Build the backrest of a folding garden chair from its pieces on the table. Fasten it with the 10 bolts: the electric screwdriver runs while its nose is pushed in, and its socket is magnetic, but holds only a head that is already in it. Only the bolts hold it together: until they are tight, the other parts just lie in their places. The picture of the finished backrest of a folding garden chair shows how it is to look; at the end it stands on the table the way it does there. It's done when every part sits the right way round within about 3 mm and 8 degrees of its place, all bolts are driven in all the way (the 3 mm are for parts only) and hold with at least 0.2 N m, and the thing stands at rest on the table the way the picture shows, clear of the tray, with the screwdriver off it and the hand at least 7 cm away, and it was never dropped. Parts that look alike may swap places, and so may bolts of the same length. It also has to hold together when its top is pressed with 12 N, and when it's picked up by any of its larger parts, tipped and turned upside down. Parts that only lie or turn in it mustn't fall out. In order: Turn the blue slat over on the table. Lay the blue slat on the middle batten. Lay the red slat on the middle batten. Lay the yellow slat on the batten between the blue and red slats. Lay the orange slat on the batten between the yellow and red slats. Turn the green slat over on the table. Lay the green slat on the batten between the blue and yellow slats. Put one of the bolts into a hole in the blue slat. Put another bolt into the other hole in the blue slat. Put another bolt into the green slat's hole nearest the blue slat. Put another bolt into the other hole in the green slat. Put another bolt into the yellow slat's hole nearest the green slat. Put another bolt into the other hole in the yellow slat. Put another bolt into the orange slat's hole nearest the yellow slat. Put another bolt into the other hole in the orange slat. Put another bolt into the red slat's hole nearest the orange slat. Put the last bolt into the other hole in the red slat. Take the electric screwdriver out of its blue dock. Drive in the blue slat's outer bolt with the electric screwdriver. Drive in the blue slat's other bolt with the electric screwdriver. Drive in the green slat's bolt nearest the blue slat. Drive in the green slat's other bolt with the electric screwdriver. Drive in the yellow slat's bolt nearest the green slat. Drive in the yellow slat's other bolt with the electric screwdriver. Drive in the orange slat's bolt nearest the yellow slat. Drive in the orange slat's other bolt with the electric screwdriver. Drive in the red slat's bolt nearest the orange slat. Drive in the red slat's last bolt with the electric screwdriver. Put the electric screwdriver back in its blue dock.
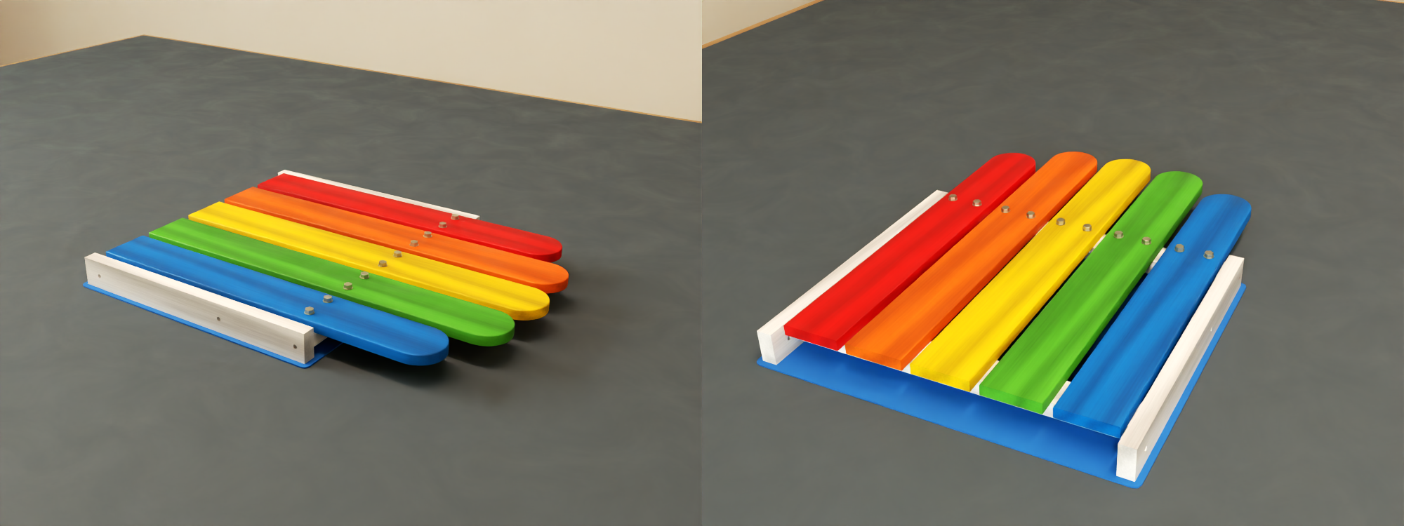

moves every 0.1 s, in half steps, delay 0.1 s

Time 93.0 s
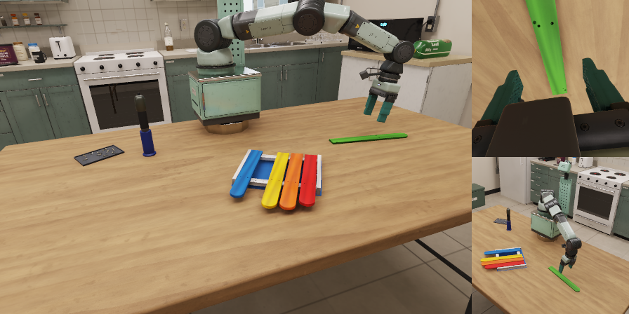C526 R619586505480598497514500401079e556497513

R453520490501500492477
R433526488503500488500e453440444
R419530489503500486487
R415532489503500486500
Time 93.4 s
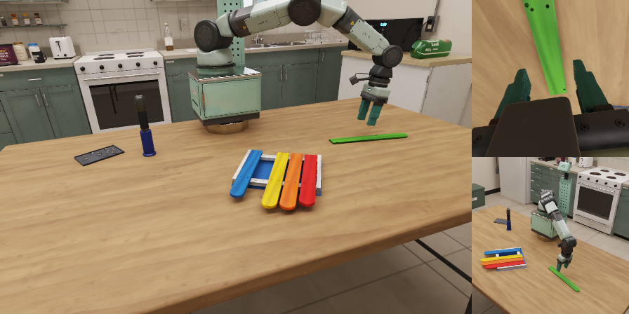C526 R608591503486599498514500401051e547485502

R413536490503500486500
R423540495503500488500
R433542496501500490500
R452538498501500492500
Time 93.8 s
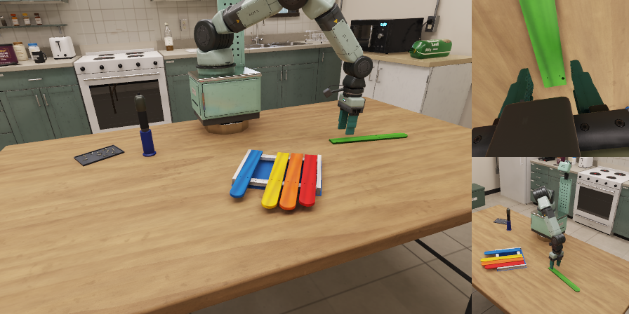C526 R590599501497600499513500401050e540477497

R472528498
R486522497
R496516498500500500500
R500510498
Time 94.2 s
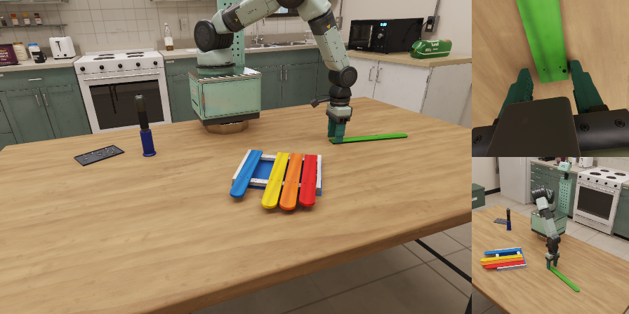C526 R584605500500600500513500401050e540478496

R502506498
hold
hold
hold
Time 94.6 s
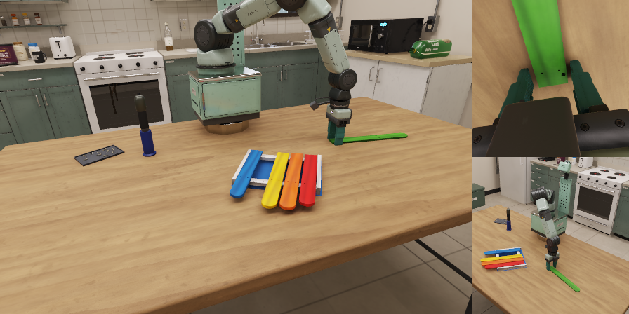C526 R584606500500600500513500401050e540479496

hold
hold
R500500500500500500497
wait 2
R500500500500500500497
hold
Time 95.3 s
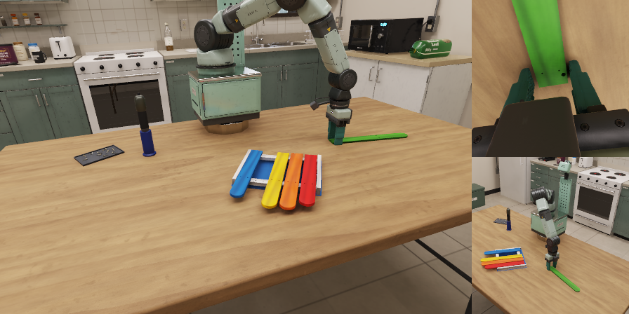C526 R584606500500600500513500401045e540479496

R500500500500500500497
hold
R500500500500500500497
hold
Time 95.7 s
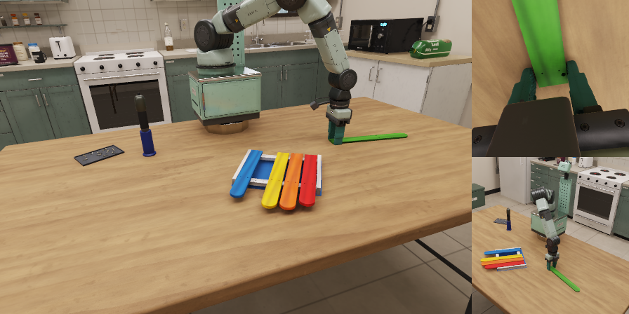C526 R584606500500600500513500401039e540479496

R500500500500500500497
hold
R500500500500500500497
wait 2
R500496500
R500484498500498504500
R499466494499496508500
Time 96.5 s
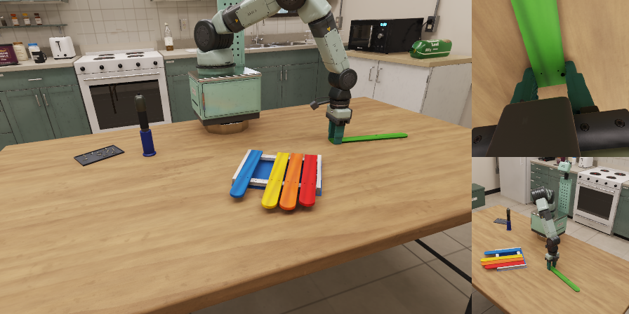C526 R584605500499600500514500401038e539479496

R497444490497494512500
R495426486498492520500e482472498
R496414480496490526500
R498406474493488531500
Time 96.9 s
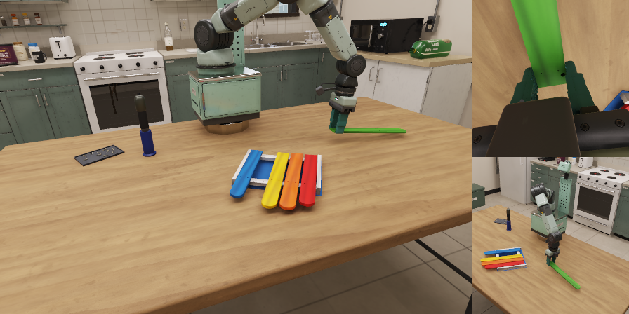C526 R584589497484599497520500402038e536472496

R498406474493486531500
R499406470493484531500
R497416466491482531500
R495424462489480529500
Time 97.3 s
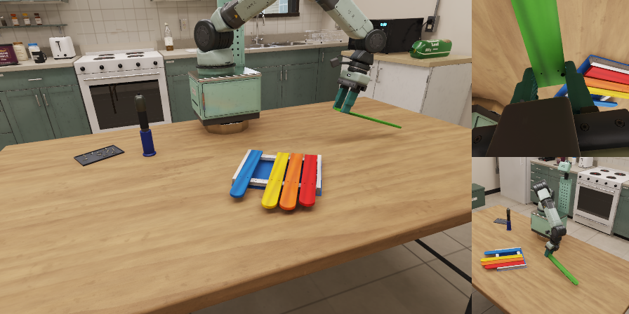C526 R583570490463592488532500405038e538469501

R494424458489478529500
R494428458488478527500
R494432460486478525500
R494438458486478525500
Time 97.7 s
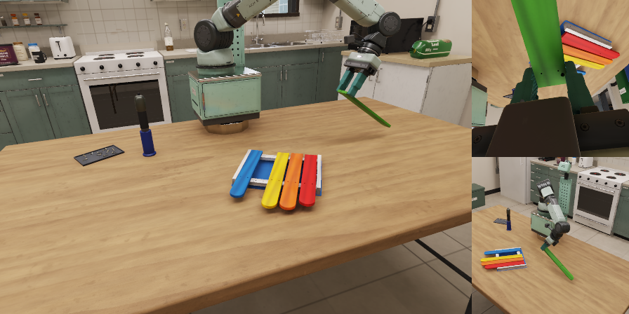C526 R581553481448581472548500412038e541467506

R494442460484476523500
R493448462482476524500e505496514
R492450461482476524500
R492454459482478524500
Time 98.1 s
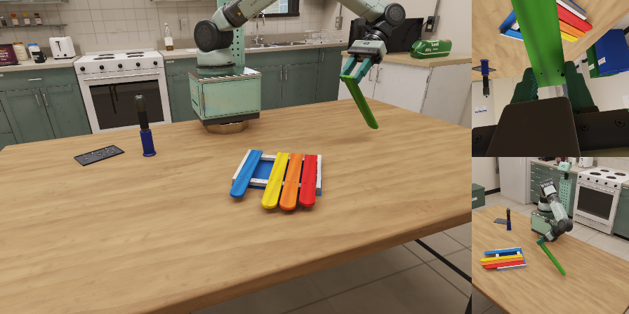C526 R580542472441566453563500422038e542466509

R492454459480478522500
R492460459480478520500
R492466459480476520500
R492472461477476518500
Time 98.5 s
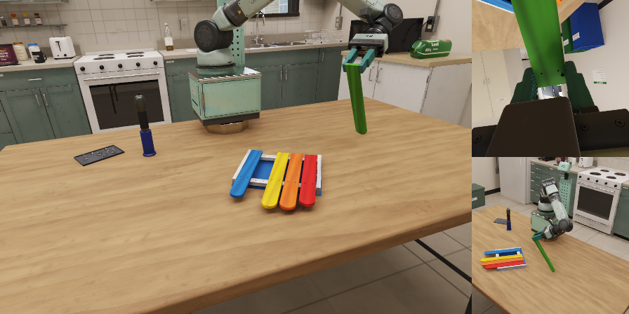C526 R578532463442547434575500434038e542464512

R494478460477478516500
R496482458477478518500
R494486460477478516500
R495490462475476514500
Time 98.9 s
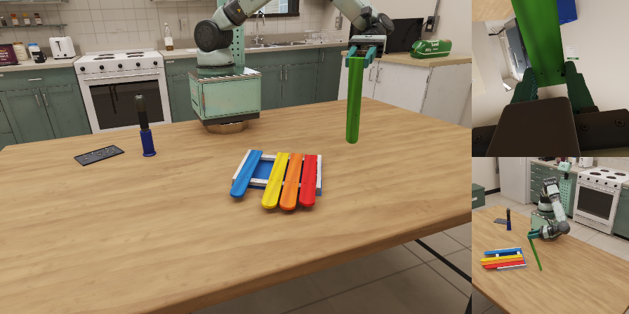C526 R577528454450527418585500448038e543463514

R493496462473476512500
R491502463475476512500
R489510463475478512500
R491516463473478510500
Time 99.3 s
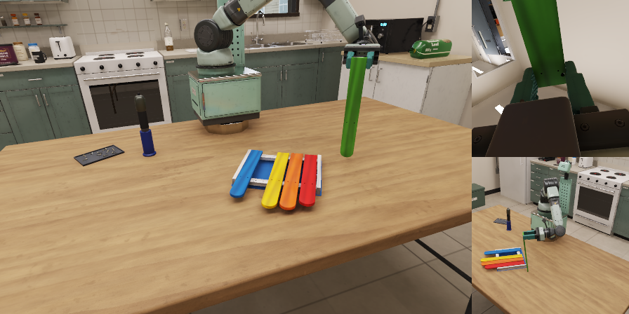C526 R575528445464505407593500464038e544465514

R493518466473478508500
R498518476477480508500
R504520500482484506500
R508522527486488503500e516526505
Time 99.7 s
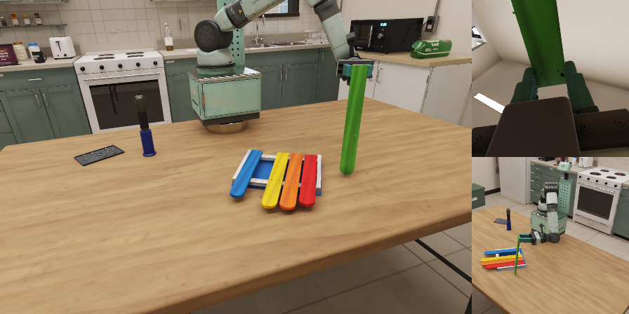C526 R575533441478487403598500478038e547471513

R513524557
R517528579498498500500
R521530582506500499500e527512552
R521534580514500497500
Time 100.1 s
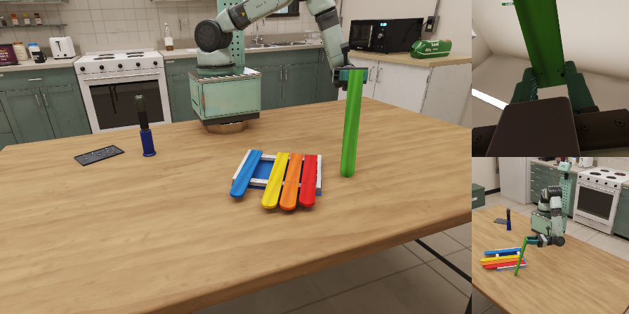C526 R579539458482485403598501481038e552475520

R514536573524500494500
R510534565529500491500
R509532559534500493500
R509530557536500493500
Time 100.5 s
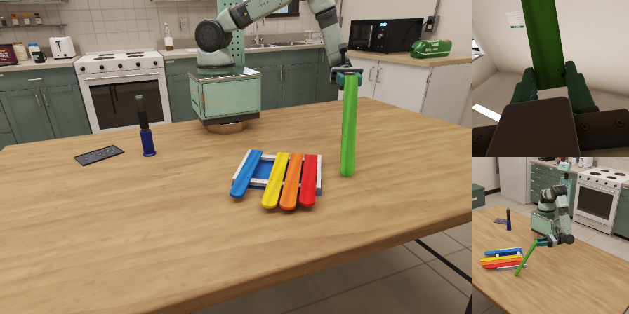C526 R581545471482504402598500482038e552472526

R509532557538500493500
R509536553538500493500
R510540547539500492500
R510544543539500492500
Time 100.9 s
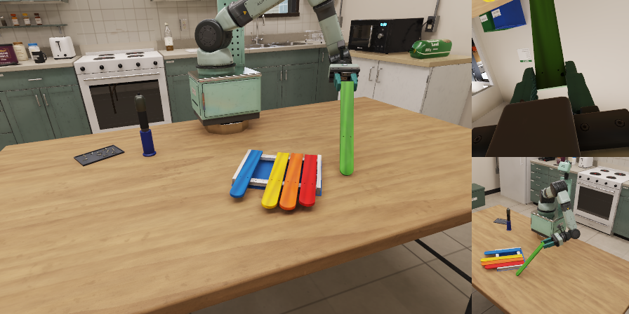C526 R583553483483532407598500482038e549466526

R509548539538502493500
R510552541538500493500
R508552539538500493500
R507550538538500493500
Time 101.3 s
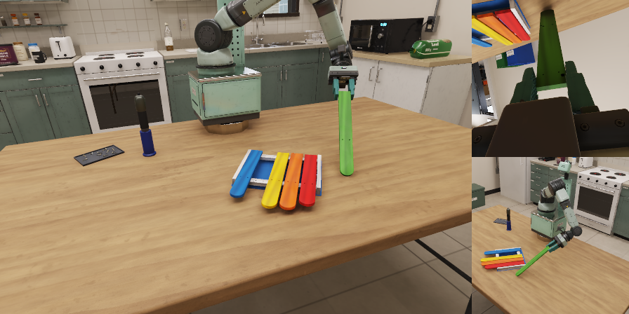C526 R585564492485557419598500481038e548465522

R507552536538500493500
R505554532538500493500
R504556526538500493500
R504558524538500493500
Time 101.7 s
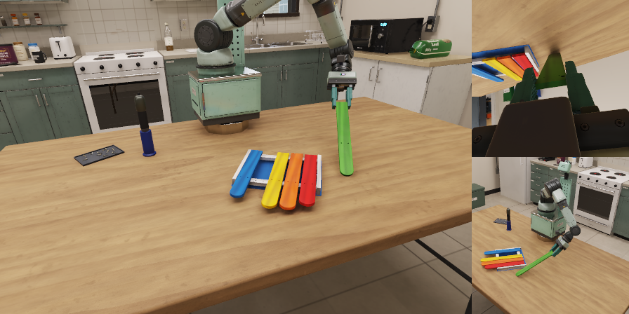C526 R586576499488578439598500481038e546467515

R506558526538500493500
R507560530538500493500
R504558528536500493500
R504556528538500493500
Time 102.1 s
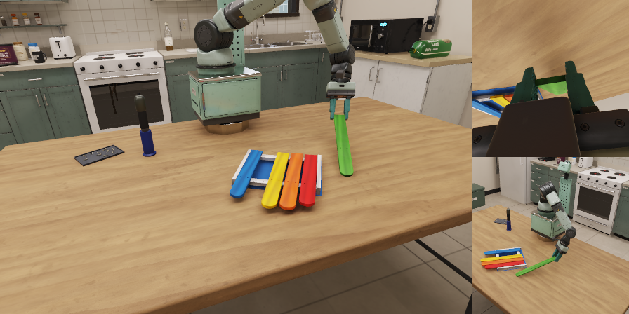C526 R587589505493592462598500481038e544472506

R504554524538500493500e479540440
R504550518538500493500
R503546514534500493500
R503542510528500494500
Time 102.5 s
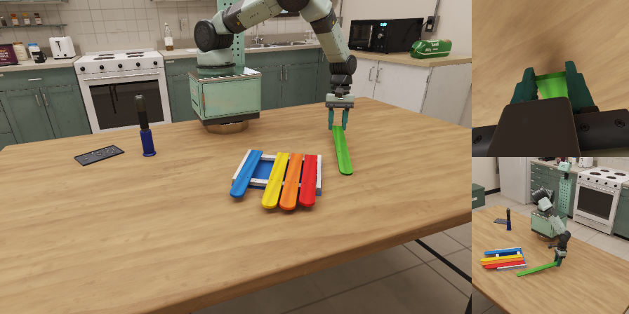C526 R588600510498599488598500481038e539482494

R501532506520500494500
R500524502514500497500
R500516500508500499500
R498510500504500500500
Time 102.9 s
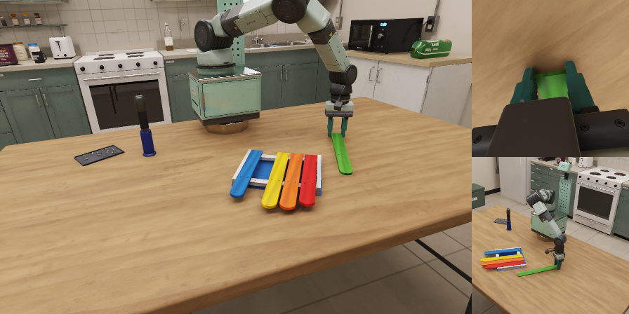C526 R589606510500600499598500481038e537488488

hold
R500502500
hold
hold
hold
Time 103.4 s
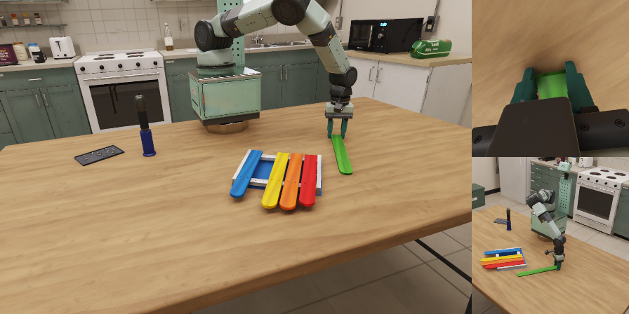C526 R589606510500600500598500481038e537488488

hold
hold
hold
R498500500500500500512
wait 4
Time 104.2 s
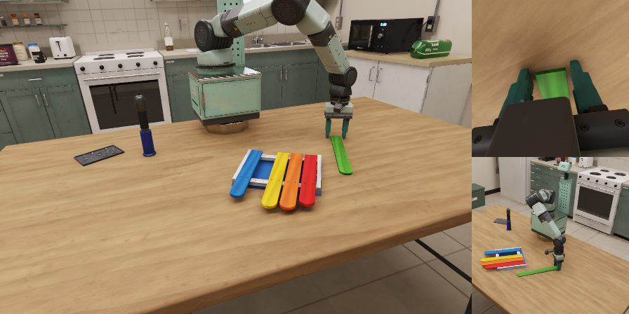C526 R588606510500600500598500481050e537488488

R500488496
R497474492500500500508
R496464480498500500500
R495458464496500500518
R491458449494500503500
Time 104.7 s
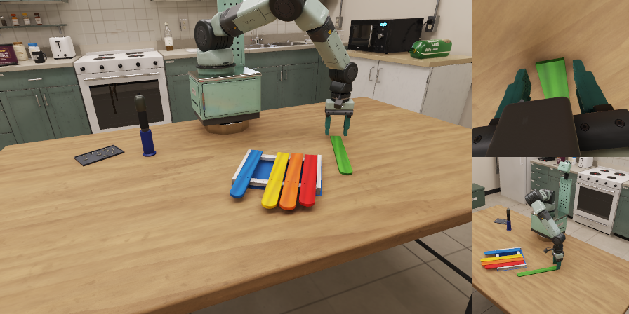C526 R588600507500600499598500481065e533483487

R486462435492502503508
R485470421490500501500e466482479
R481482417490500503504
R480486413490500503500
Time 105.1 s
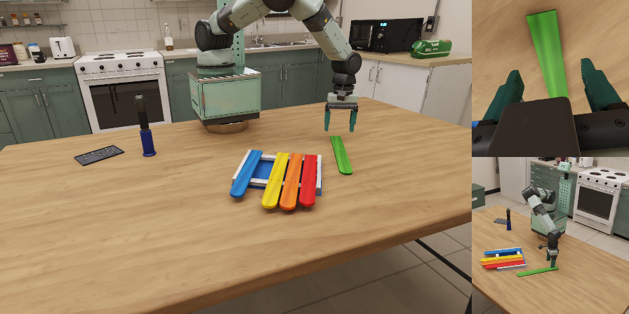C526 R585593492499600492598499481080e526478483

R482488409490500503500
R482486407490500501500
R482484413490500501500
R485482421490500503500
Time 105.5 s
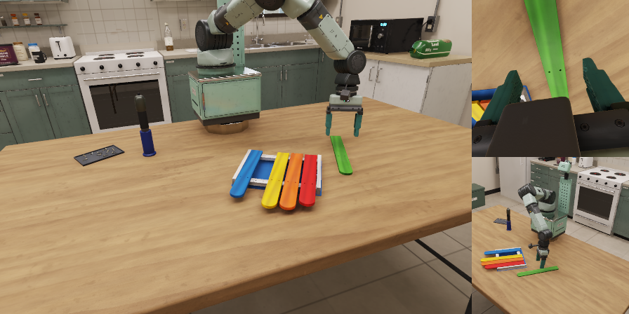C526 R581590472498599485598500481080e520477479

R490484435492500503500
R496488456494500501500
R498492472
R499496488498500500500
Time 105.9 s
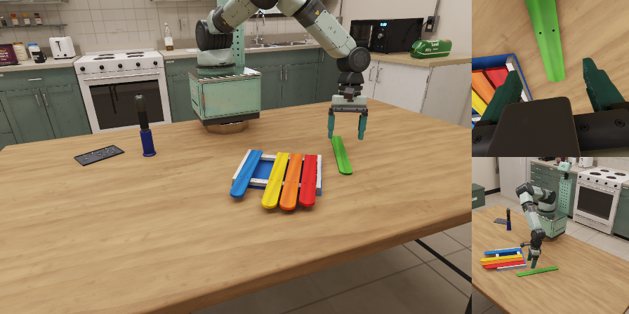C526 R579586460496598480598500481080e518477478

R500498496
hold
hold
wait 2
R501508508502500500497
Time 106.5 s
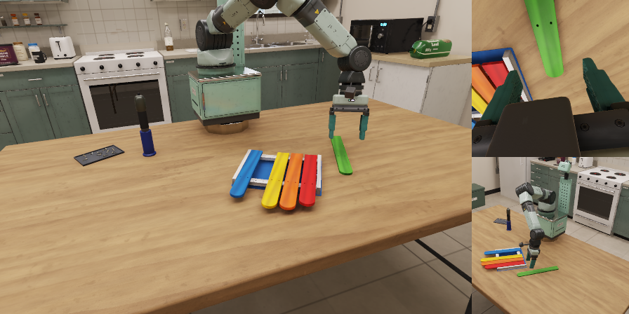C526 R579586459496598480598500481080e518477478

R504520522508500497500e497518490
R505534536514500497500
R508546541518500496497
R508552543518500496500
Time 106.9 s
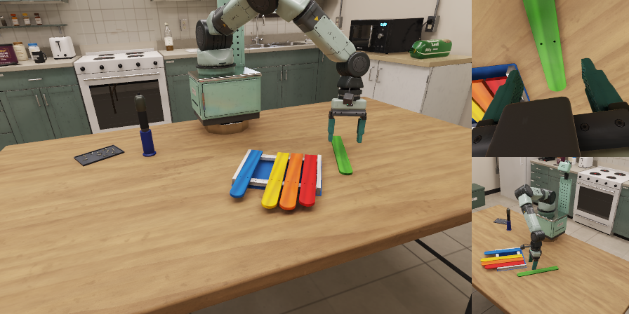C526 R580593465498599489598500481074e518483476

R506548542518500496497
R505542534514500497500
R504534518508500497497
R501528510506500499500
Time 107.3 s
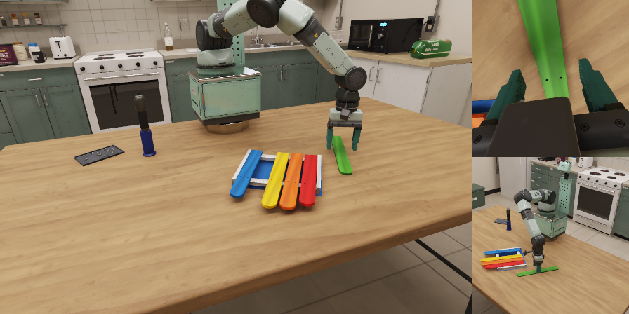C526 R581603472500600499598500481068e519490474

R500516504502500500497
R500510500
R500506498500500500497
R500504500
